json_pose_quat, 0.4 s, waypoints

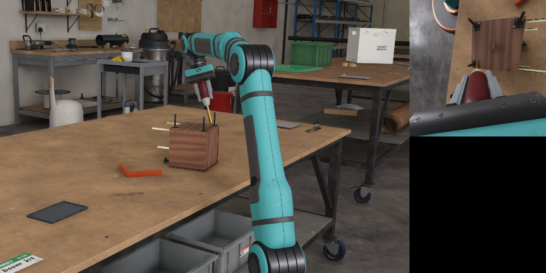R 594 -450 258, -37 13 -92, 86 43 -28, 35. Base. Camera -501 1337 555, 51 -83 -21, -85 -53 3
{"arm": {"position": [0.594, -0.450, 0.258], "rotation": [0.193, -0.531, -0.824, 0.048], "gripper": 0.035}, "base": [0.000, 0.000, 0.000]}

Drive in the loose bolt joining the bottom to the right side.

{"arm": {"position": [0.578, -0.460, 0.290], "rotation": [0.082, -0.543, -0.836, 0.021], "gripper": 0.000}}
